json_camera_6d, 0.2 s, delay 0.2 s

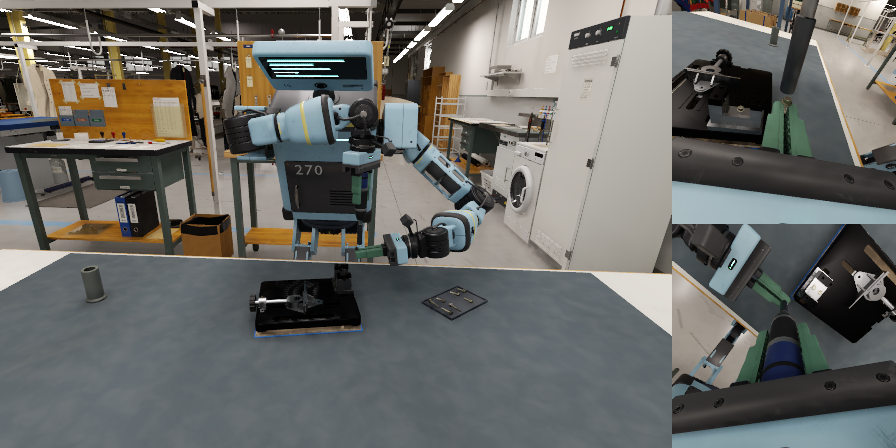R 64 -68 946, -1 94 33, -56 27 -78, 31. L 65 80 1001, -99 15 3, -2 -32 95, 4. Base. Camera 1271, 1 -94 -33
{"right": {"position": [0.064, -0.068, 0.946], "rotation": [0.826, 0.196, -0.528, -0.563, 0.270, -0.781], "gripper": 0.031}, "left": {"position": [0.065, 0.080, 1.001], "rotation": [-0.147, -0.936, -0.321, -0.019, -0.322, 0.947], "gripper": 0.004}, "base": [0.000, 0.000, 0.000]}

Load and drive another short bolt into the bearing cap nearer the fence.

{"right": {"position": [0.059, -0.063, 0.950], "rotation": [0.826, 0.197, -0.528, -0.563, 0.271, -0.781], "gripper": 0.000}, "left": {"position": [0.065, 0.080, 1.002], "rotation": [-0.147, -0.936, -0.321, -0.019, -0.322, 0.947], "gripper": 0.000}, "base": [0.000, 0.000, 0.000]}
